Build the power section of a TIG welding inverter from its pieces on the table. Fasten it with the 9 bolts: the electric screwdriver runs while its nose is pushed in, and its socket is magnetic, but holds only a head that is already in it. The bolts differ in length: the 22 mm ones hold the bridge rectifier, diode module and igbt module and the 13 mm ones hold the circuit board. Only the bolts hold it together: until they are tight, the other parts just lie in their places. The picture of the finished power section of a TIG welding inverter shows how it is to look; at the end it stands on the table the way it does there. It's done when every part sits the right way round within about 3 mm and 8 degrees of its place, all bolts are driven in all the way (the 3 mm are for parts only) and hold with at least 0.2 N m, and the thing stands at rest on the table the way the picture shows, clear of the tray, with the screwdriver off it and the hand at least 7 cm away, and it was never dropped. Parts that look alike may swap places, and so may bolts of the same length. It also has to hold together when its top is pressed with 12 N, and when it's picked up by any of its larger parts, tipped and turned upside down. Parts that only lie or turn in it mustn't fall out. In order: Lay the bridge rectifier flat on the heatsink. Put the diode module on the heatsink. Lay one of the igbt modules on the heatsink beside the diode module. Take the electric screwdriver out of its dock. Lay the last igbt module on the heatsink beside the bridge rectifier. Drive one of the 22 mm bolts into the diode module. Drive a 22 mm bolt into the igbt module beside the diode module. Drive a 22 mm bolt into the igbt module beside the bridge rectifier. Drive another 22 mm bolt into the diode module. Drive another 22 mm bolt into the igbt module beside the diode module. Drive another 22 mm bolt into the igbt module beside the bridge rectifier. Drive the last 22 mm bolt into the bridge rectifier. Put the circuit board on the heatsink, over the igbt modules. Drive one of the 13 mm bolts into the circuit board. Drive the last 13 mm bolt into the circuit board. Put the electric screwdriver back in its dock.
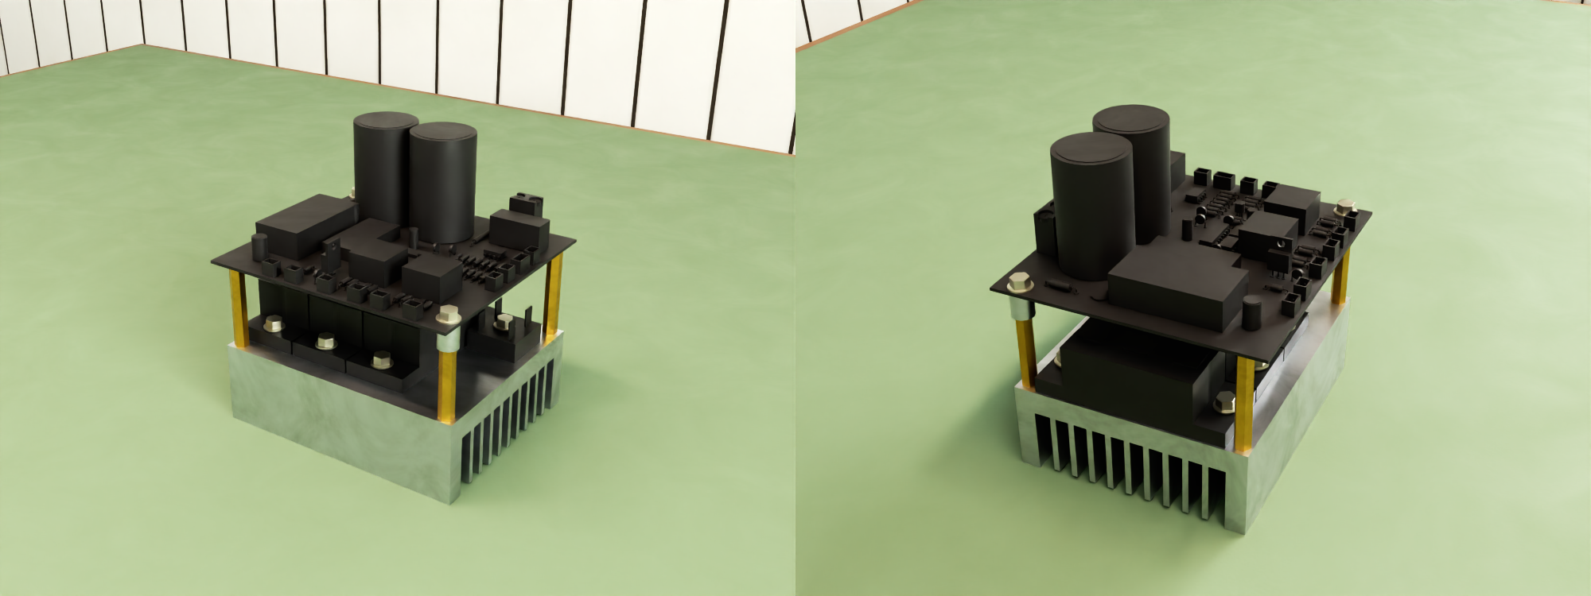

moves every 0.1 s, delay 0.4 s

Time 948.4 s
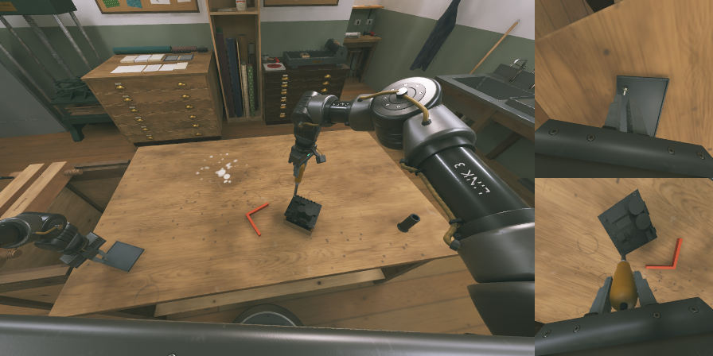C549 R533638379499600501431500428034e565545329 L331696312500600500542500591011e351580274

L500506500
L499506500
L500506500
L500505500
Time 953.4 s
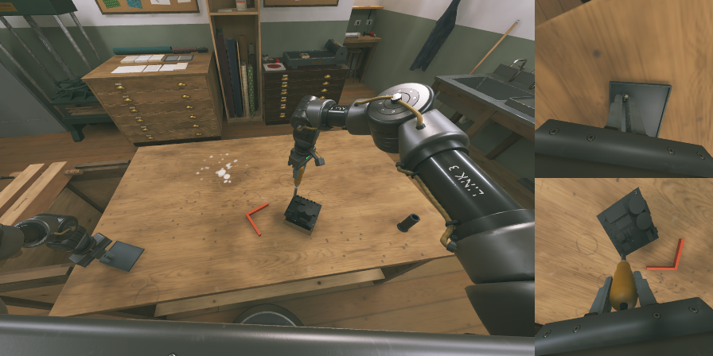C549 R533641380500600501431501428034e564547330 L331703315500600500541500591008e355587280

hold
hold
hold
R500504500
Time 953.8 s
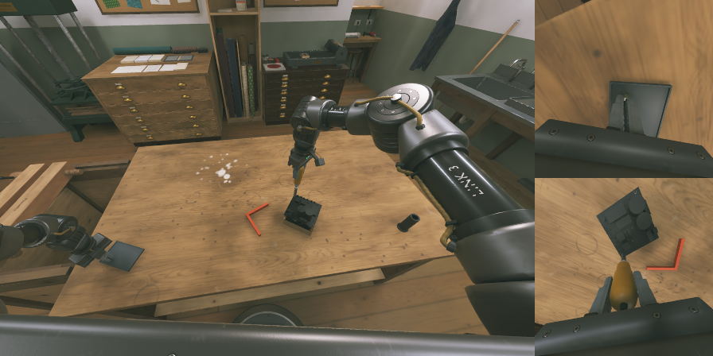C549 R533641380500600501431501428034e564547330 L331703315500600500541500591004e355587280

hold
R500504499
L500500501
R500504499 L500497501
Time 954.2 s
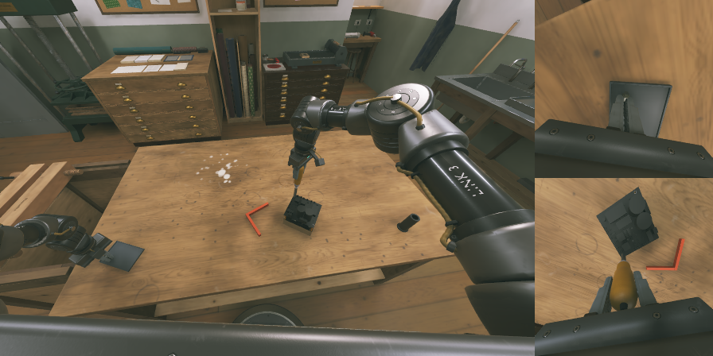C549 R533641380500600501431501428034e564547330 L331703315500600500541500591004e355587280

L500491501e494489499
L500481500
L504474500501501499500
L517475501502506497500
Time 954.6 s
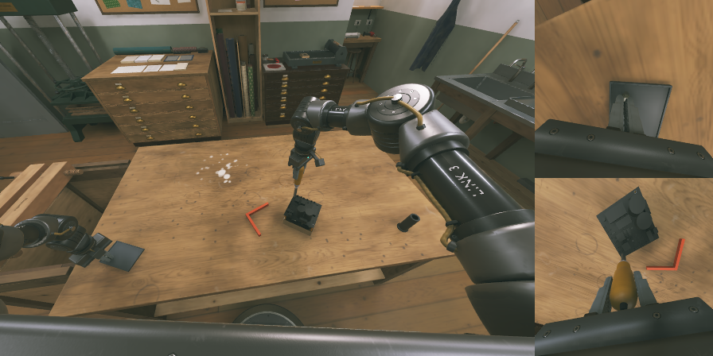C549 R533641380500600502431501428034e564548330 L331703315500600500541500591004e355587280

L532481503504512495500
L546487506507518492500
L555491508509521490500
L559495508509522489500
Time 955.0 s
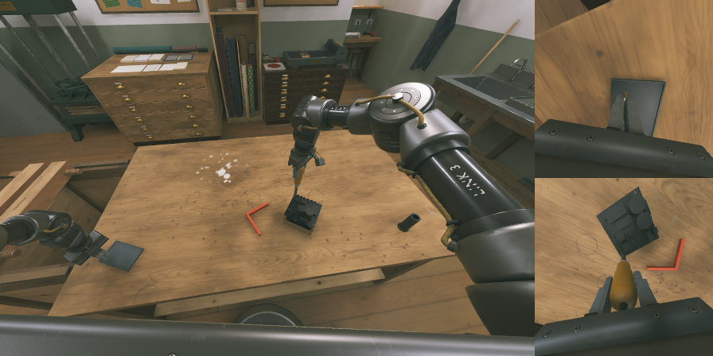C549 R533641379500600501431501428034e564547330 L332696315500600500541500591004e352580277

L561497508509523489500
L562498508510523490500
L561497509511523490500e502501503
L562496509512522491500
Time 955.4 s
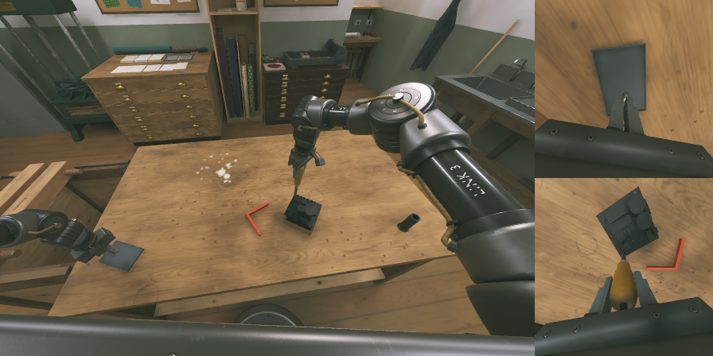C549 R533641379500600502431501428034e565547330 L348690317510599508559488580004e348574271

L563494509514522492500
L563495505515521493500
L562495504515520493500
L562495505516520492500
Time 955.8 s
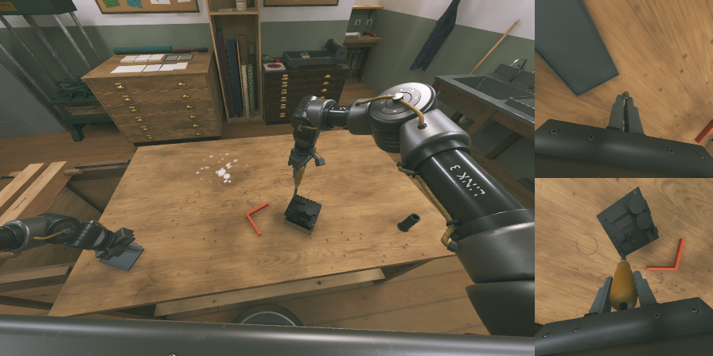C549 R533641379500600502431501428034e564547330 L371689320526595515578470555004e347574270

L562494506516520492500
L562494509517519493500e510514515
L563494510518519495500
R500502500 L562495509520517495500
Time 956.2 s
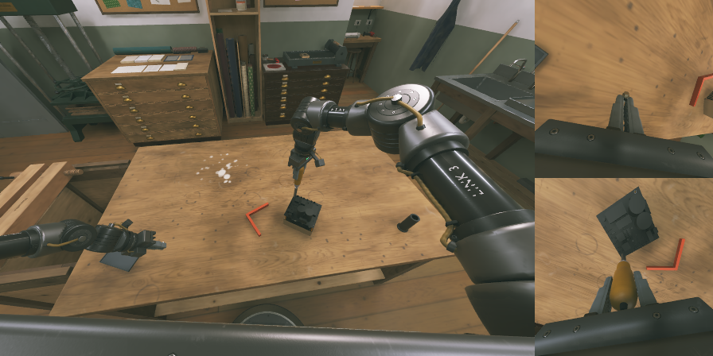C549 R533642379500600502431501428034e564548330 L396687322541588523586454523004e349577271

R500501500 L562495506520516495500
R500500499 L561495506521516495500
R500499499 L560495507521516496500
L559495507522516496500
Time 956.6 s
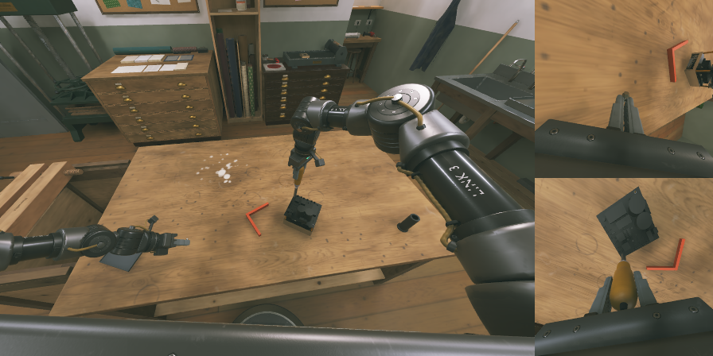C549 R533641379500600502431501428034e564547330 L421685325556578529583445488004e353583277

L558494507522515496500e525526517
L558493506523513496500
L559493507524511497500
L561493507524509497500
